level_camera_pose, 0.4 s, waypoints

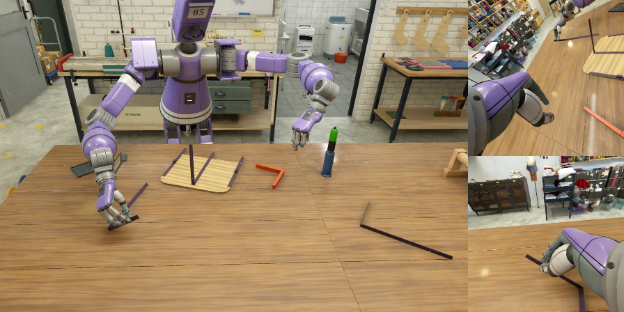R -336 712 807, 59 79 -16, -25 0 -97, 0, tips 16 39 124, 22 51 125, 5 52 124, -12 52 121. L 251 569 1059, 0 100 0, 71 -1 70, 10, tips 15 -28 124, 15 -65 126, 7 -43 74, -10 -41 66. Base. Camera 1547, 1 50 86, 100 -2 0
R416678452559579484475500403000t500500500i500500500m500500500r500500500 L563642515500600500571499570010t500500500i500500500m500500500r500500500 B500500500

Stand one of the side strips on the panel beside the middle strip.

R410673454579557480475500403000t502510496i499492497m500497498r500499499
